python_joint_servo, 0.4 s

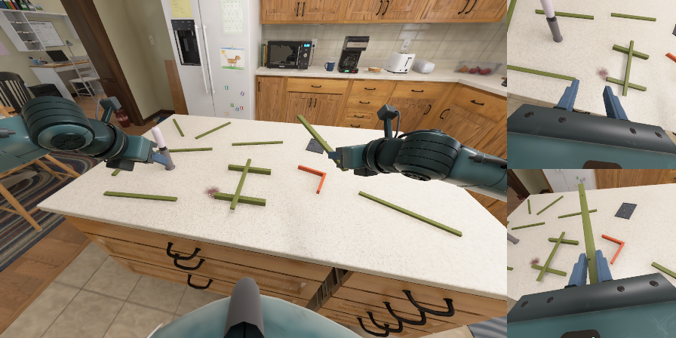R joints 76 74 -72 134 44 -61 -121, 495 -248 264, 83 14 -54, 17 -99 0, 17. L joints 84 67 -71 125 66 -75 -131, 492 249 261, 63 -11 -77, -17 -99 0, 45. Torso joints 347. Base. Head -2 39. Camera 115 -3 526, 78 -3 -63, -4 -100 0
right.servo_j([1.331, 1.295, -1.253, 2.330, 0.769, -1.057, -2.104])
right.gripper.move(0.017)
left.servo_j([1.467, 1.175, -1.238, 2.176, 1.159, -1.313, -2.293])
left.gripper.move(0.045)
torso.move(0.347)
base.move(0.000, 0.000, 0.000)
head.move(-0.037, 0.678)

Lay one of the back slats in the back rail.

right.servo_j([1.331, 1.296, -1.253, 2.331, 0.767, -1.055, -2.103])
right.gripper.move(0.008)
base.move(0.019, 0.062, -0.105)
